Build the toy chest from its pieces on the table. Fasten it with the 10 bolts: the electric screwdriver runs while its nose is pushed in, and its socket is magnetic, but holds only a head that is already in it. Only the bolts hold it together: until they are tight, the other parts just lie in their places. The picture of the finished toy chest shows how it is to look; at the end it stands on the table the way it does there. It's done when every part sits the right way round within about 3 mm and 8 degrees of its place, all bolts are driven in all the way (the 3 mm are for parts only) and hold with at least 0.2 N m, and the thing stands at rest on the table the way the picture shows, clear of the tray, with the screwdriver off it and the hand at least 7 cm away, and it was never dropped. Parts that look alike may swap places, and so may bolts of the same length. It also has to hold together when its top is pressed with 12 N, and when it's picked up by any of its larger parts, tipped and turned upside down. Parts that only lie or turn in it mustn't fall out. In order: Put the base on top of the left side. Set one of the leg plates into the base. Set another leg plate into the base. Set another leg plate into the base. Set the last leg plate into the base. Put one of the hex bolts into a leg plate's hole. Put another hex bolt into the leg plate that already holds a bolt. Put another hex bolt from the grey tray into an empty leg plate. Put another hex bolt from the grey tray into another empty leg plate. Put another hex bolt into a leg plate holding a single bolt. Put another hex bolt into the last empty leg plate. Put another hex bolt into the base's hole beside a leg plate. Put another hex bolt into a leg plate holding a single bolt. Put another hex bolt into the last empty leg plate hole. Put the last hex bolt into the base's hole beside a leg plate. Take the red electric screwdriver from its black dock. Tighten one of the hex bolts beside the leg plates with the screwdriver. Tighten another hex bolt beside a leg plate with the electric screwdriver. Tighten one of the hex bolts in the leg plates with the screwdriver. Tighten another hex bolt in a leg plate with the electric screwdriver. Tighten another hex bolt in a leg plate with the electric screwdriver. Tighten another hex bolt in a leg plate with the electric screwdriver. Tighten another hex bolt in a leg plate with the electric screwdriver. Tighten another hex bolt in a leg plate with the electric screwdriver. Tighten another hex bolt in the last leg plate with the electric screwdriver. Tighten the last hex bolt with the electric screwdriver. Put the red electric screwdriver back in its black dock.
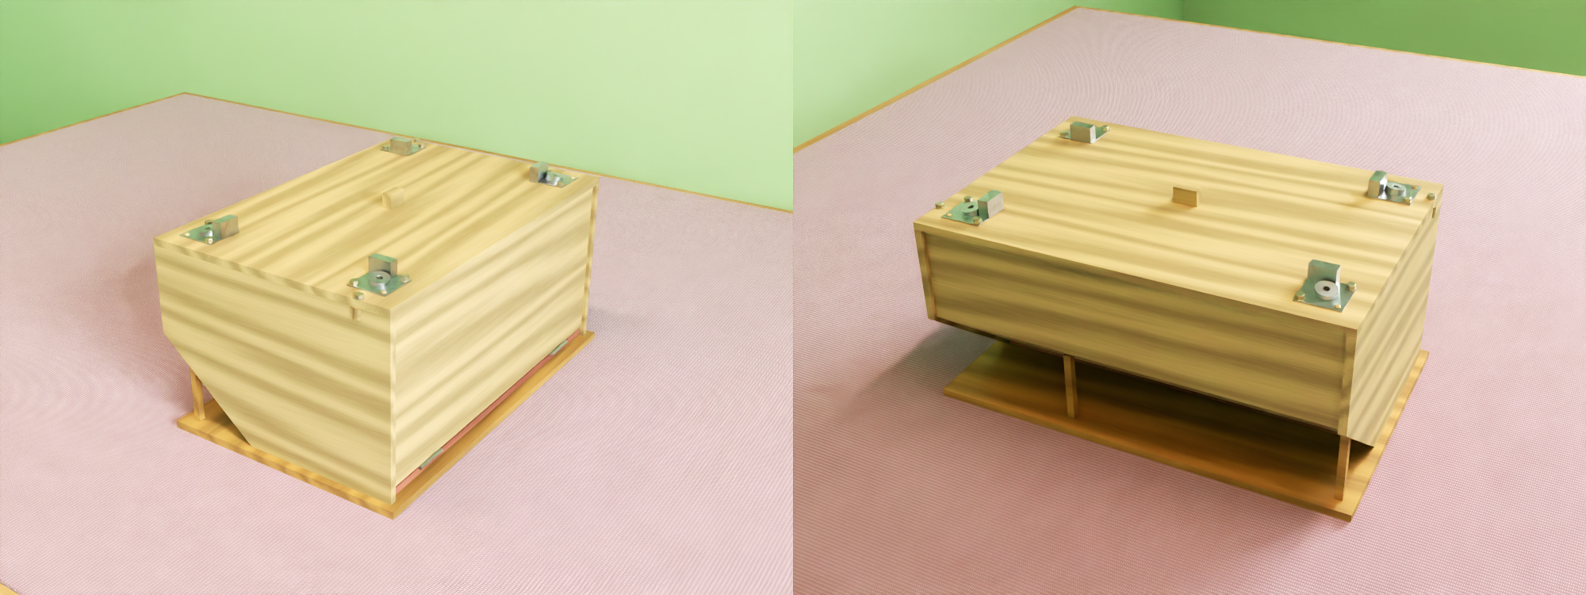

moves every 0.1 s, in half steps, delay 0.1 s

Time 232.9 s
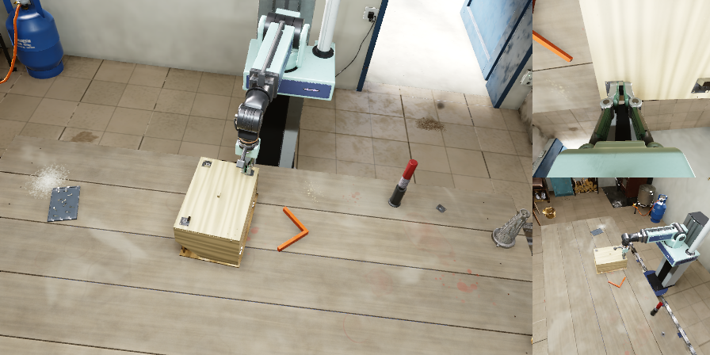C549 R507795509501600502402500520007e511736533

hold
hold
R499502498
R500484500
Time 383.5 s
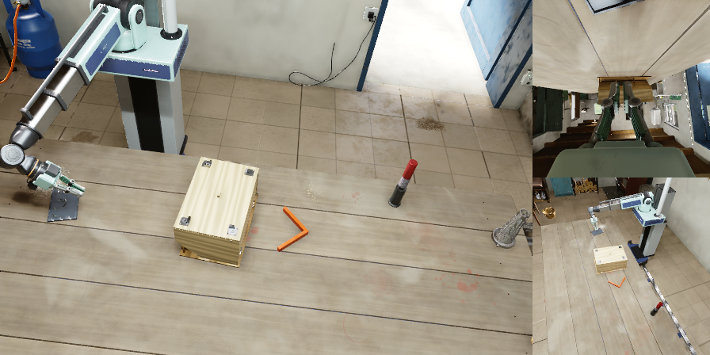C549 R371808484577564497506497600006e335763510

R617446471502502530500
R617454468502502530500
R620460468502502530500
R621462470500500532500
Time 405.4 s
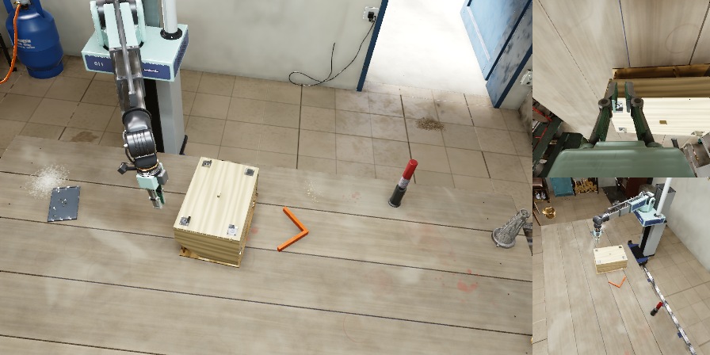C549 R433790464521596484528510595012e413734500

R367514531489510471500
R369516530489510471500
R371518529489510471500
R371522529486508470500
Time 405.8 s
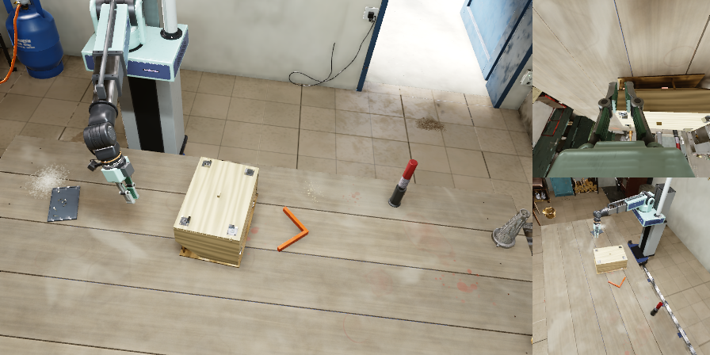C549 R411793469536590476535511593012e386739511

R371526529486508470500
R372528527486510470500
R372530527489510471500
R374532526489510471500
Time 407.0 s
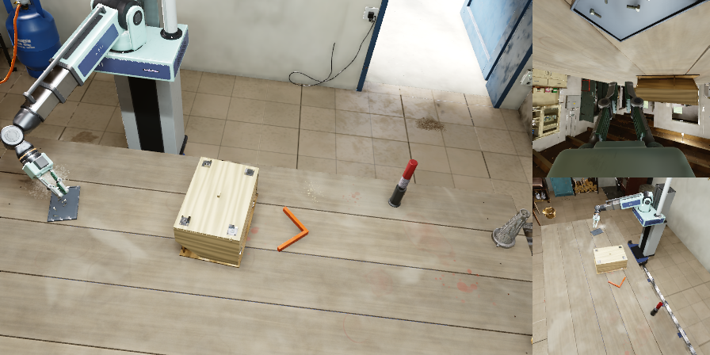C549 R349814485569553451554507584012e319776536

R447580511495504486500
R469566505497502492500
R484552502
R493534500
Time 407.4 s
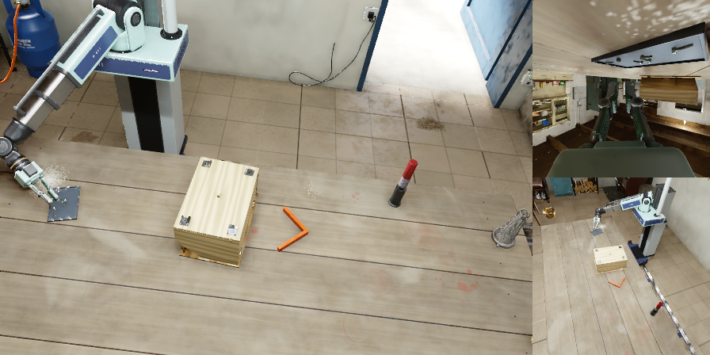C549 R340825487572545447557505582012e312787537

R497524500
R497516500
R499510498
hold
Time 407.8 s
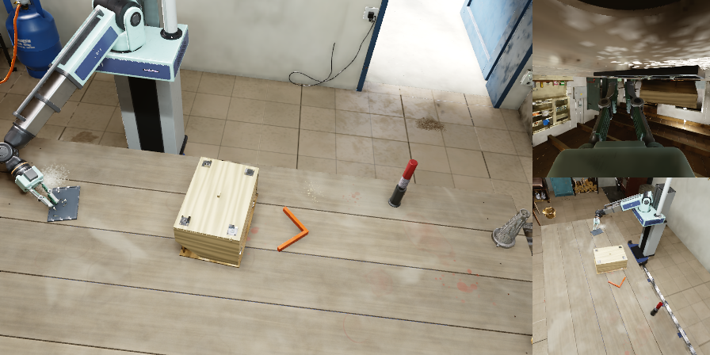C549 R339830487572545447557505582012e310792537

hold
hold
hold
hold
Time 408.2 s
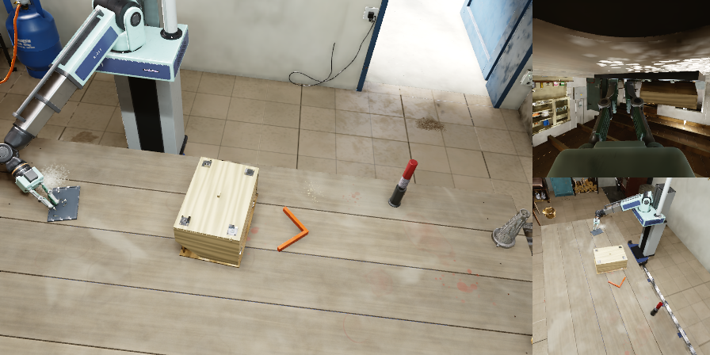C549 R339831487572545447557505582012e310792537

hold
hold
hold
hold
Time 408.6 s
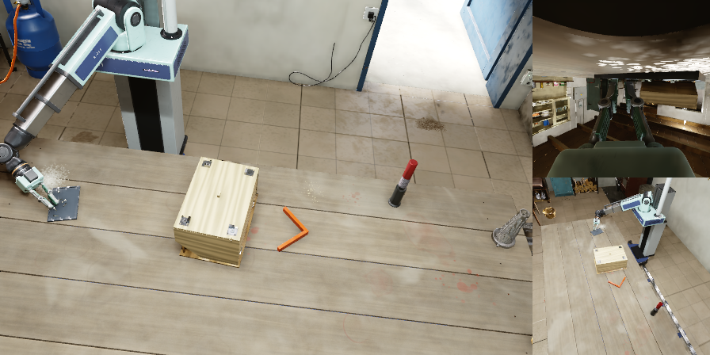C549 R339831487572545447557505582012e310792537

hold
hold
hold
hold
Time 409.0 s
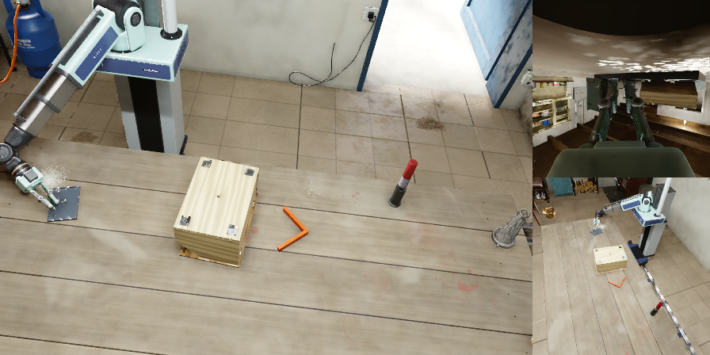C549 R339831487572545447557505582012e310792537

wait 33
R500502500
R502506499
R502508499
R502510499
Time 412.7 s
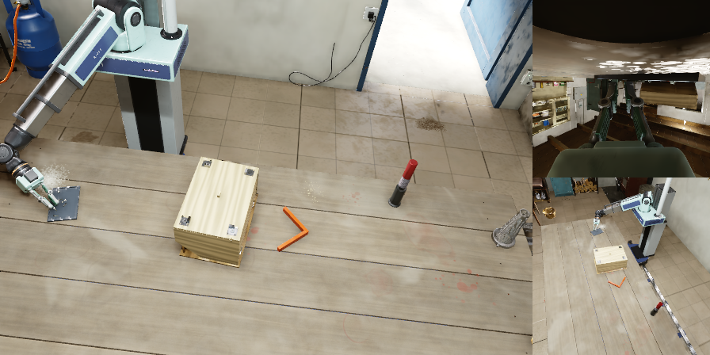C549 R339831486572545447557505582012e310793537

R500508500
R500506500
R500504500503500500500
R500502500503500500488
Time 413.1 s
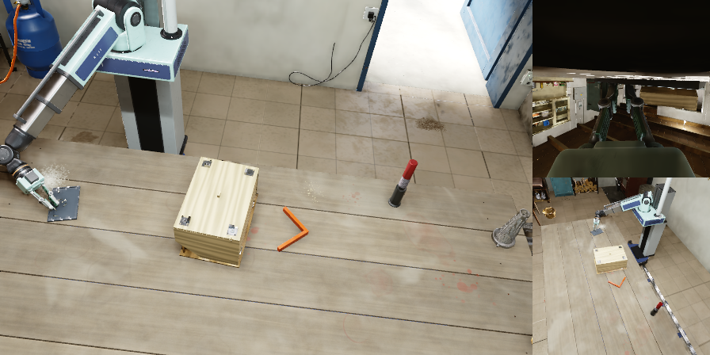C549 R339833486572545447557505582012e311794537

R500502500
hold
hold
hold
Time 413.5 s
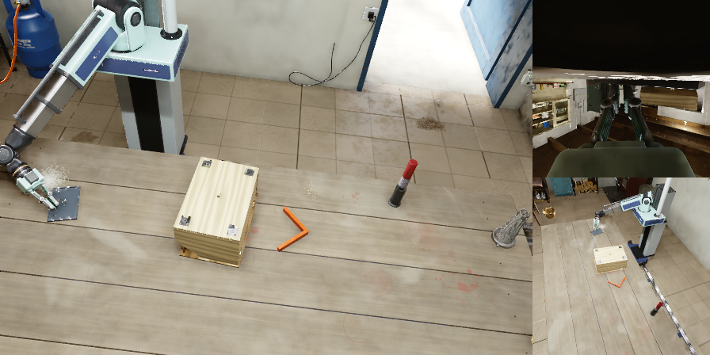C549 R339833486572546448557505582006e311794537

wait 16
R500498500498500501500
R503480500497498502500
R508456501493496507500
R527434507483484517500
R548424512472472530500
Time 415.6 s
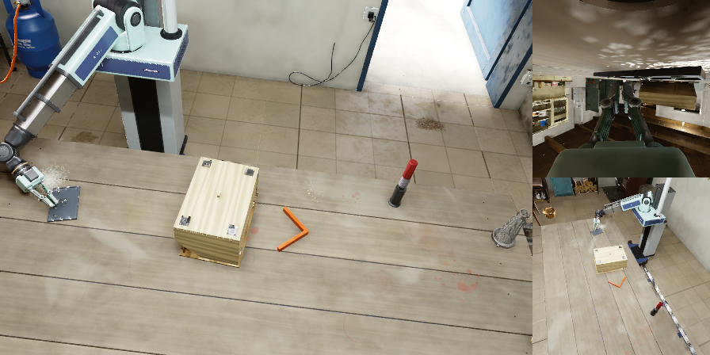C549 R340829487572546448555508583006e311791537

R565428515464460538500
R573436516460452543500
R579444517458448545500
R583450517459446542500
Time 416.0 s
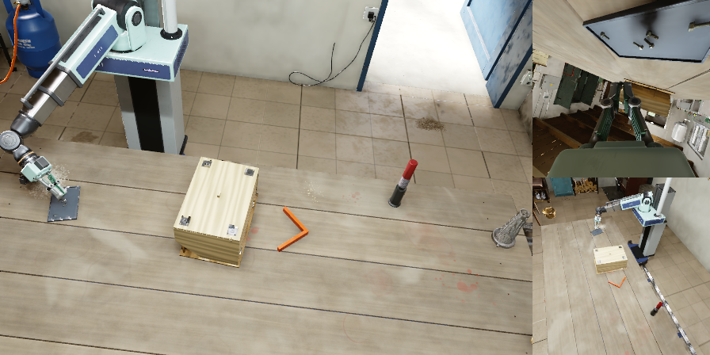C549 R353815489572554456525539589006e323775537

R584454518457446540500
R586460520459444539500
R586464520461444538500
R584468518460442536500
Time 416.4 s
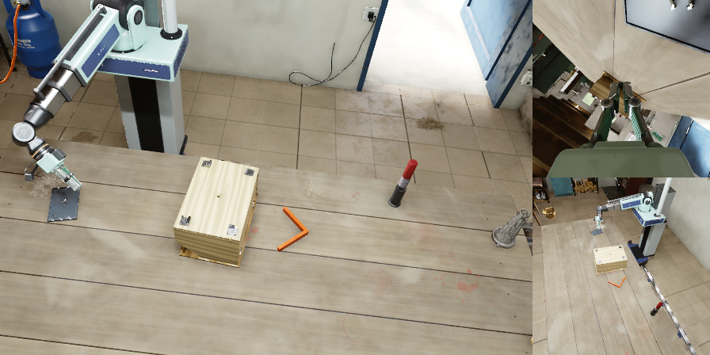C549 R366808492571561464491559580006e333767537

R584468518461440535500
R583470519460440533500
R584470518462440532500
R584472518460438531500
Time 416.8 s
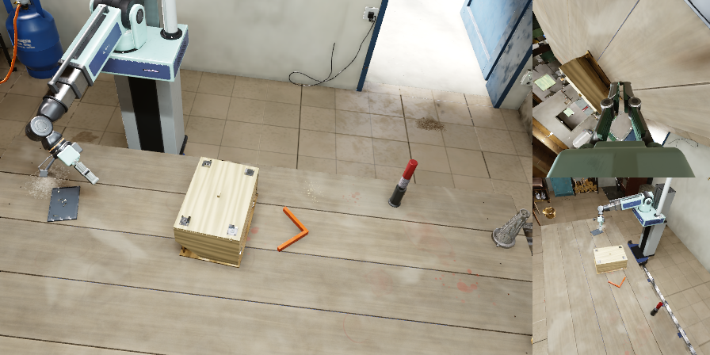C549 R383803496568569475449569551006e350757536

R584474518460438531500
R584476518461436528500
R586476517463436527500
R585476516461436525500
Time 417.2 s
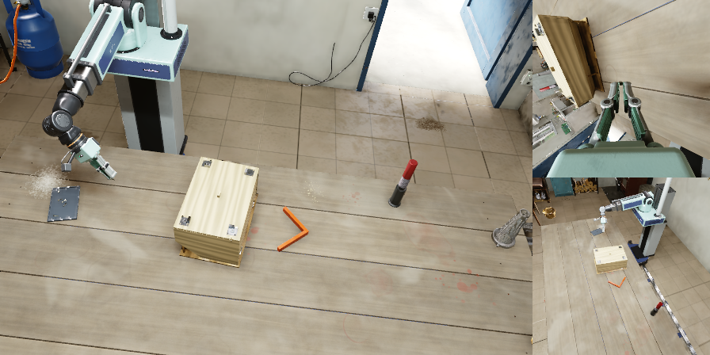C549 R396799499563575482427566517006e360752536

R585478516461434525500
R583478517463434524500
R585480516463434524500
R588478516464434521500
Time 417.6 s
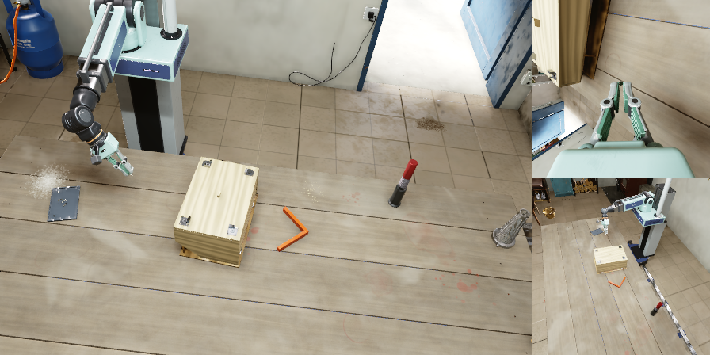C549 R410795502557581488419552473006e374746535

R586480517464432521500
R586480520465432520500
R586482520465432520500
R588484523467432519500
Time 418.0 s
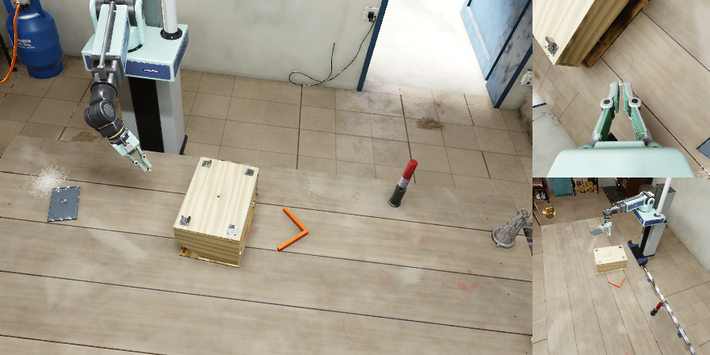C549 R424792506550586492432533434006e389741536

R588484520467430519500
R589484518467430519500
R588486516468430518500
R588490516468430518500
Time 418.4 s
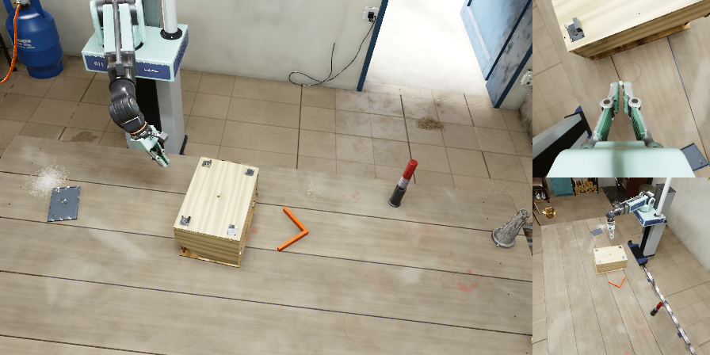C549 R440790510541591493467508406006e408736537

R589492518470428517500
R592494518471430518500
R593500520476436515500
R588506520482448513500
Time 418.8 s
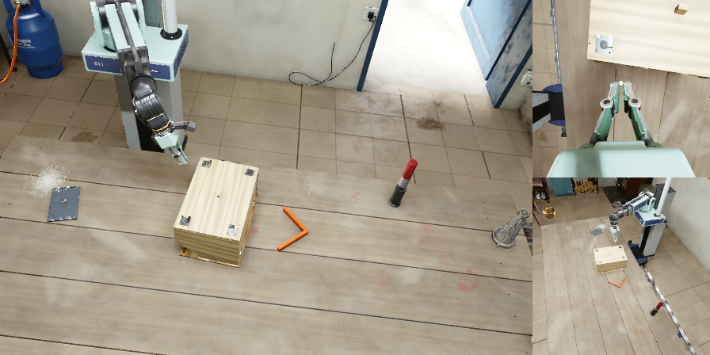C549 R453789512535593493503492400006e419734538

R567514518490464507500
R544520513
R520522508500492500500
R508520501
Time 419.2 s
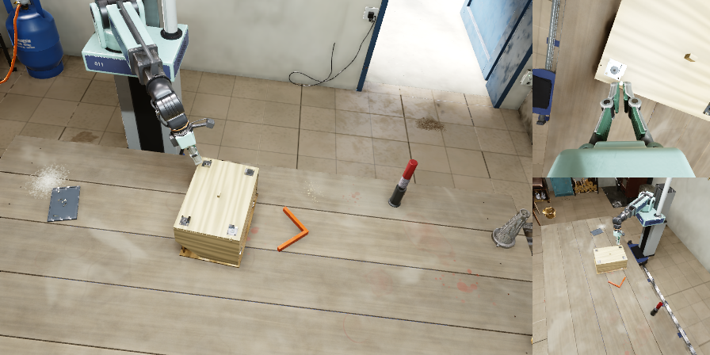C549 R464791515532595494524486404006e432735539

R503514500
R502510499
hold
hold
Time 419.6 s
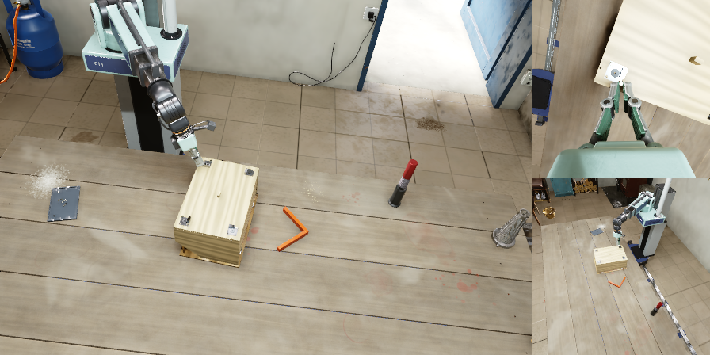C549 R464794515532595495524487404006e433737538

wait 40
R500502503
R498504504
R500506503
hold
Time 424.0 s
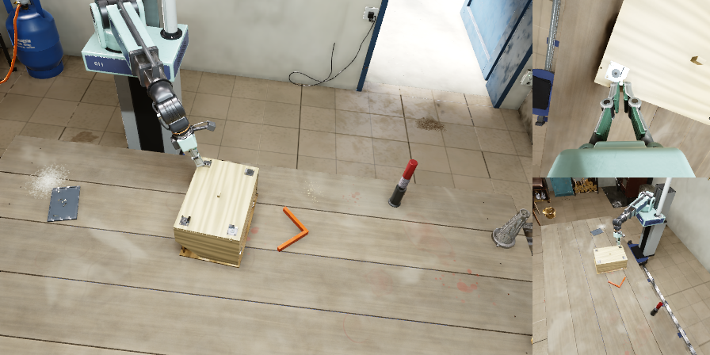C549 R464794515532595495524487404006e433738539

hold
R500502500
R498502501
hold
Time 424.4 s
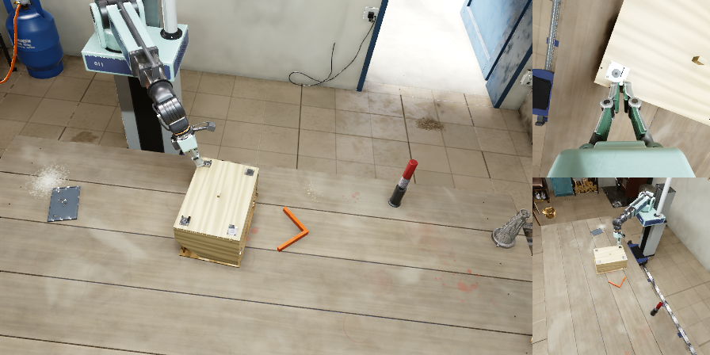C549 R464795515532595495524487404006e433738539

hold
R500502500
R500504500
R502506499
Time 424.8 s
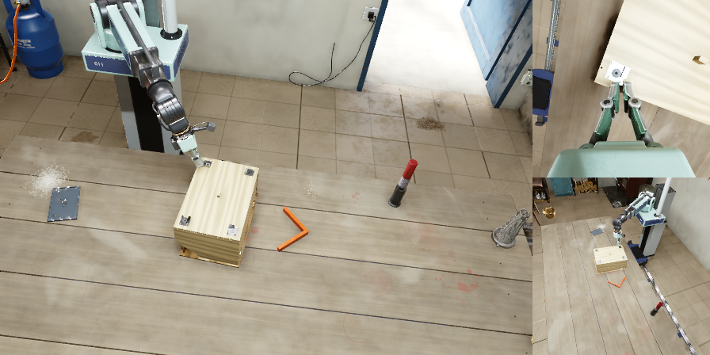C549 R464795515532595495524487404006e433739539

hold
hold
hold
hold
